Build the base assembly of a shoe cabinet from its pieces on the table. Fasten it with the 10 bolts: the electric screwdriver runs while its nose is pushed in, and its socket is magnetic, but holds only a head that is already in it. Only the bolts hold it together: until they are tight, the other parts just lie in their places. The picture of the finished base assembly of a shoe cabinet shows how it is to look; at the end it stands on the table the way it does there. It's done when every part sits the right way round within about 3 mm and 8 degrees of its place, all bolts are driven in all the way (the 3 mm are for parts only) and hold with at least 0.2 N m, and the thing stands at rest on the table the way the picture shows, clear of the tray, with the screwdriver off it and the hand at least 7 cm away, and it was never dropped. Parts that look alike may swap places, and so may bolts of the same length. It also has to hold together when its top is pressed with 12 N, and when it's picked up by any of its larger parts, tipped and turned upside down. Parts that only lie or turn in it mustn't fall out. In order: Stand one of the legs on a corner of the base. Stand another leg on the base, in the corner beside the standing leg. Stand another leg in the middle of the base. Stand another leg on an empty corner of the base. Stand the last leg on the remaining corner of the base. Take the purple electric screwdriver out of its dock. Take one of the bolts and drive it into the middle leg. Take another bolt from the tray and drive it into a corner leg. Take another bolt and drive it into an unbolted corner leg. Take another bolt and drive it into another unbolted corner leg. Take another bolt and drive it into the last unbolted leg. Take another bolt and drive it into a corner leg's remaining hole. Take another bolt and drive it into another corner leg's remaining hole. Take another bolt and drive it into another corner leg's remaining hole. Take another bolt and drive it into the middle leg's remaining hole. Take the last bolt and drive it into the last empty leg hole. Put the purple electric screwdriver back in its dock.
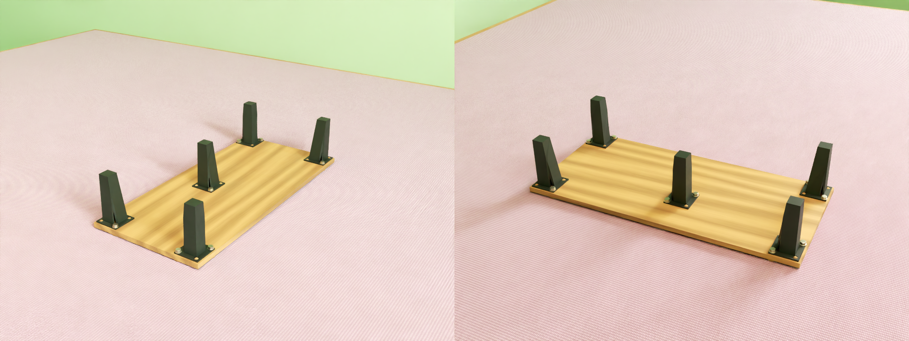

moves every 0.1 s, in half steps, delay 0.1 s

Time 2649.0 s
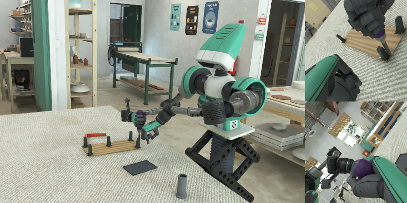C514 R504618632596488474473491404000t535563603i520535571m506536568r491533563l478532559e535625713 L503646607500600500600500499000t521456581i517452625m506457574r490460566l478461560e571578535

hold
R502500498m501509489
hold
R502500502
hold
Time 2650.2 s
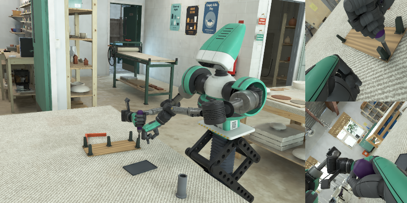C514 R504618632596489474473491404000t535563603i520535571m506536568r491533563l478532559e535625713 L503646607500600500600500499000t521456581i517452625m506457574r490460566l478461560e571578535

hold
R500502502
R500504502
R500504500
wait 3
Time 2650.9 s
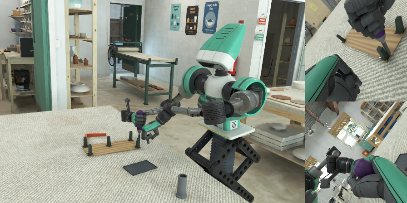C514 R504618632596489474473491404000t535563603i520535571m506536568r490533563l478532559e535625713 L503646607500600500600500499000t521456581i517452625m506457574r490460566l478461560e571578535

hold
hold
hold
hold
hold
hold
Rr499511492
hold
Ri501510484
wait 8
Ri502510484
hold
hold
Rr498511493
hold
hold
hold
hold
hold
R500500500l500510489
R500496500
R498494502
R498492502
R500490502m501510490
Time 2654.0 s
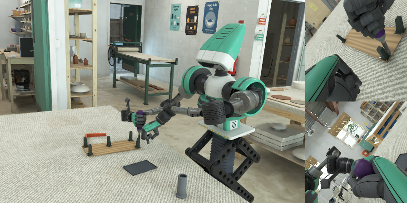C514 R504618632596488474473492404000t535563603i520535571m505536568r490533563l478532559e535625713 L503646607500600500600500499000t521456581i517452625m506457574r490460566l478461560e571578535

Rr499511492e496494506
hold
hold
Rl500510490
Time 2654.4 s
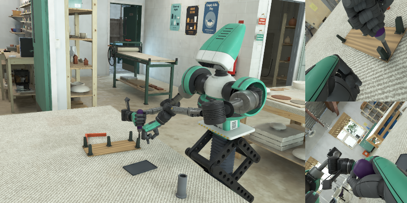C514 R504617632596488474473491404000t535563603i520535571m505536568r491533562l478532559e534625714 L503646607500600500600500499000t521456581i517452625m506457574r490460566l478461560e571578535

hold
hold
Rm501509489
hold
hold
hold
Rr499511493
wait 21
Rm501509488
hold
hold
hold
hold
R500500498
R500502498
R500504498m501509489
Rl499510490
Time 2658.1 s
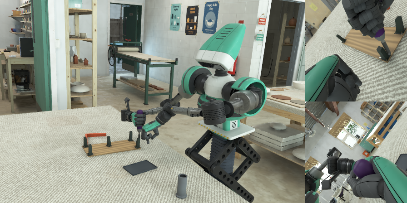C514 R504618632596488474473491404000t535563603i520535571m505536568r491533563l478532559e534625713 L503646607500600500600500499000t521456581i517452625m506457574r490460566l478461560e571578535

hold
hold
R500496502
R498498502l500510490
hold
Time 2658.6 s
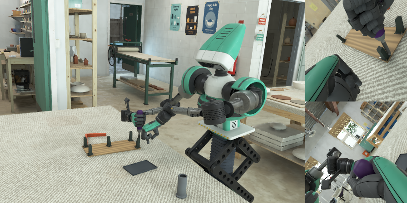C514 R504618632596488474473491404000t535563603i520535571m505536568r491533563l478532559e534625713 L503646607500600500600500499000t521456581i517452625m506457574r490460566l478461560e571578535

hold
R502498498
R504498496
R504498498
R504498502
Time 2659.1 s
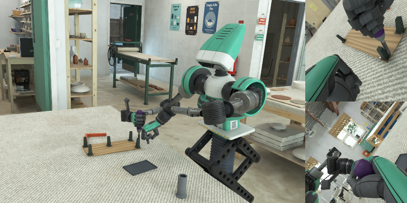C514 R504618632596488474473491404000t535563603i520535571m505536568r491533563l478532559e534625713 L503646607500600500600500499000t521456581i517452625m506457574r490460566l478461560e571578535

R500498504
R498498504
R496498500
R498500496
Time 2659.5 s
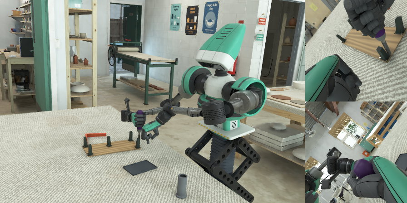C514 R504618632596488474473491404000t535563603i520535571m505536568r491533563l478532559e534625713 L503646607500600500600500499000t521456581i517452625m506457574r490460566l478461560e571578535

Rm502509489
R504500498r499511492
hold
R504498500
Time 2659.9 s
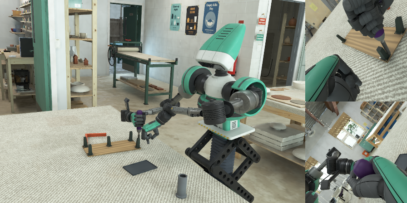C514 R504618632596488474473492404000t535563603i520535571m506536568r491533562l478532559e534625713 L503646607500600500600500499000t521456581i517452625m506457574r490460566l478461560e571578535

R502498502
R500498502
R498500500
Rm501509489
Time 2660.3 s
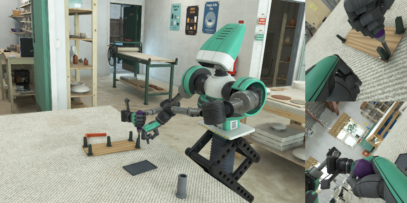C514 R504618632596488474473491404000t535563603i520535571m506536568r491533562l478532559e534625713 L503646607500600500600500499000t521456581i517452625m506457574r490460566l478461560e571578535

R500498498
R502498498
R504498498
R504498500
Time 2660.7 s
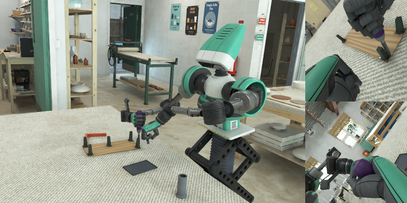C514 R504618631596488474473492404000t535563603i520535571m505536568r491533562l478532559e534625713 L503646607500600500600500499000t521456581i517452625m506457574r490460566l478461560e571578535

R502498502
R500500502
hold
hold
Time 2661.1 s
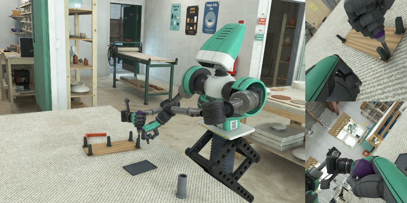C514 R504619632596488474473491404000t535563603i520535571m505536568r491533562l478532559e534625713 L503646607500600500600500499000t521456581i517452625m506457574r490460566l478461560e571578535

hold
hold
hold
Ri502510484
hold
hold
Rr499511493
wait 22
Rm501510490
hold
hold
Rl500510490
Rm501509489r498511492
hold
hold
hold
hold
hold
hold
hold
Rr499511493
hold
hold
hold
hold
hold
hold
hold
hold
Rr499511492
hold
hold
hold
hold
hold
Rm501509488
hold
hold
hold
hold
hold
hold
hold
hold
hold
hold
hold
hold
Rm502509489
hold
hold
Rm501509489
hold
R498500502500500500500
R494504504498500496500r499511493
